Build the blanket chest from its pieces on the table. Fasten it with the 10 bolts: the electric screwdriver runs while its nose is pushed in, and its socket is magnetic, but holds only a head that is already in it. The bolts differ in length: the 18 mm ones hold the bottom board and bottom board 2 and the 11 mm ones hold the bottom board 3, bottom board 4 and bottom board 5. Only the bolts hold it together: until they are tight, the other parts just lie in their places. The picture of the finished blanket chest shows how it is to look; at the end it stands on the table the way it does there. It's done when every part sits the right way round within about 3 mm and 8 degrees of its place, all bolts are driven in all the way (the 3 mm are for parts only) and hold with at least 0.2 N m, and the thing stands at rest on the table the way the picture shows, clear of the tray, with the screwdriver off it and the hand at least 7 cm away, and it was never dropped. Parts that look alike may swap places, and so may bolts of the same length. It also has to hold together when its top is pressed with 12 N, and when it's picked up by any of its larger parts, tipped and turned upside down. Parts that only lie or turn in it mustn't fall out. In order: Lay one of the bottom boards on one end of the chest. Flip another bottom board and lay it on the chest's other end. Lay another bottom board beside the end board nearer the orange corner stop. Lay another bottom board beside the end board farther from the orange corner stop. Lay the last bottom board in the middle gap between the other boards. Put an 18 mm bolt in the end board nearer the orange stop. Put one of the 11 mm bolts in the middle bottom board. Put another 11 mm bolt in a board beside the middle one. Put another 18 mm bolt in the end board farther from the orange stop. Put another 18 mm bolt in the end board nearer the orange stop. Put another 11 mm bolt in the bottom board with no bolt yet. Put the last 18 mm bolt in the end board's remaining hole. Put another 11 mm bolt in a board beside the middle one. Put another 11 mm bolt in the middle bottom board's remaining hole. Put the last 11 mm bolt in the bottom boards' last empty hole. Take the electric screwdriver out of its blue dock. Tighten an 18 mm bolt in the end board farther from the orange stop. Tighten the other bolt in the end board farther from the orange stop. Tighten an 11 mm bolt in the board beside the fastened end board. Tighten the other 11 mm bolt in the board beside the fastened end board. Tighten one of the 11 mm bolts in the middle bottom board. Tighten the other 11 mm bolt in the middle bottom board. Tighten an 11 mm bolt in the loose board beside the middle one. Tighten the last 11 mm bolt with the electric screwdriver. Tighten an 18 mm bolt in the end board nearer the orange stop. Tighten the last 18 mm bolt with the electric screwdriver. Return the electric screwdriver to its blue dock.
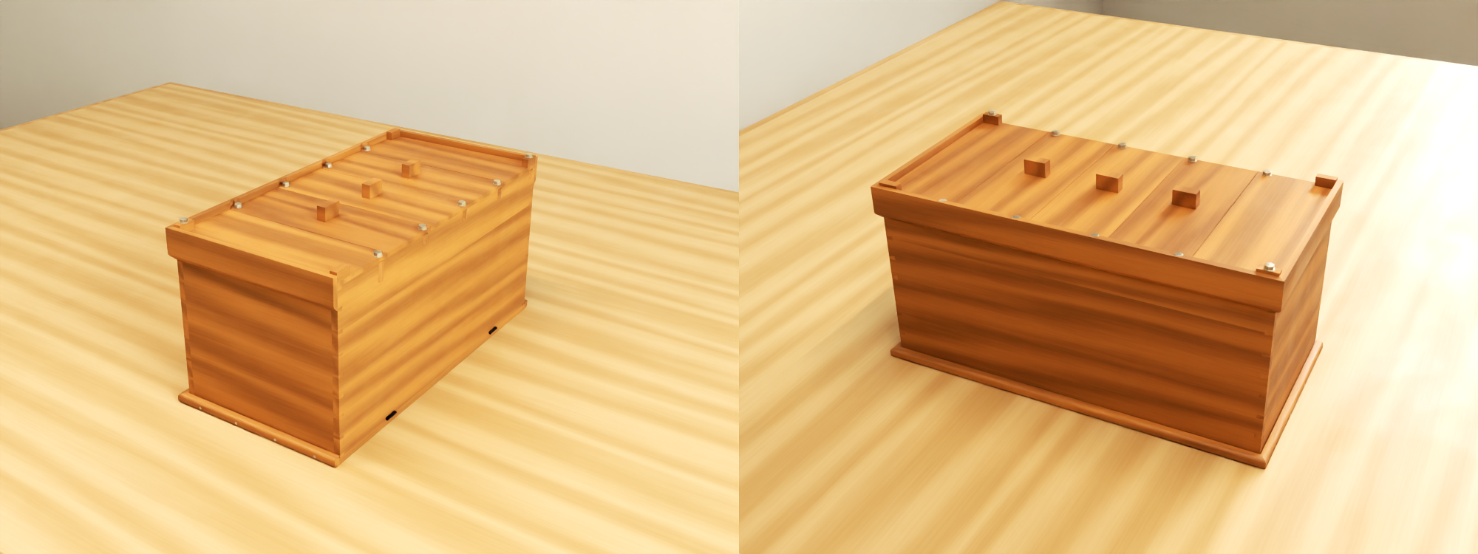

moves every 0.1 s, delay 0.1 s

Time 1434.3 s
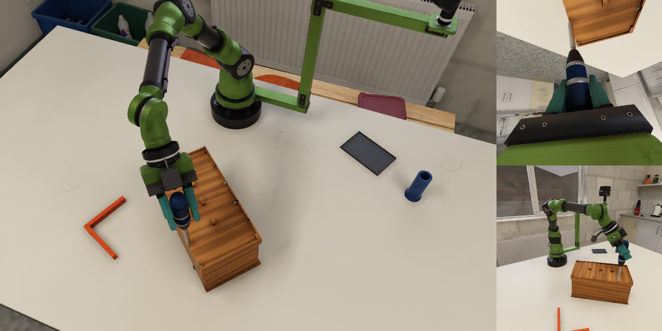C555 R469678341525578443591500541038e458634451

R500501501
hold
hold
hold
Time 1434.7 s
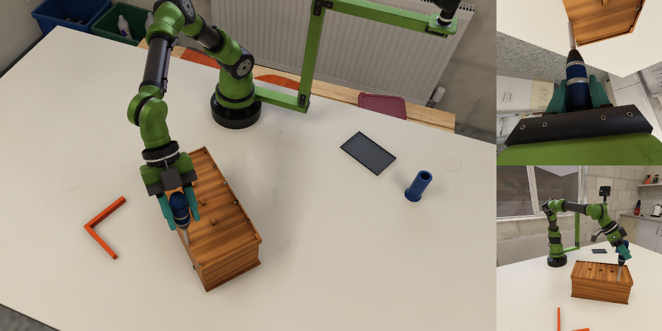C555 R469678341525578443591500541038e458634451

hold
hold
hold
R500501500
